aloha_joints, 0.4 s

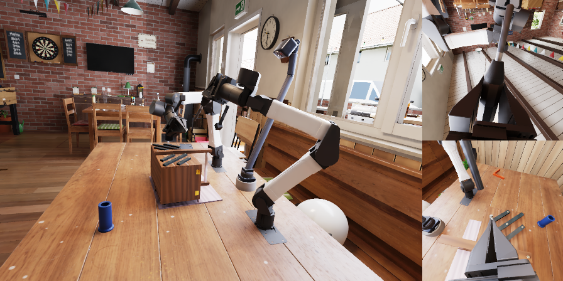R joints 24 11 82 69 31 93, 318 2 289, -22 84 -49, 90 37 24, 1. L joints 38 -40 113 4 59 -10, 244 54 442, 35 -92 19, 88 39 27, 34. Camera 474 923 483, -28 -93 -24, -96 27 7
[0.663, -0.695, 1.972, 0.074, 1.035, -0.168, 0.46, 0.425, 0.200, 1.437, 1.207, 0.543, 1.632, 0.02]

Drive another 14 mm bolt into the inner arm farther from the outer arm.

[0.663, -0.695, 1.972, 0.074, 1.035, -0.168, 0.30, 0.485, 0.198, 1.373, 1.212, 0.535, 1.679, 0.00]
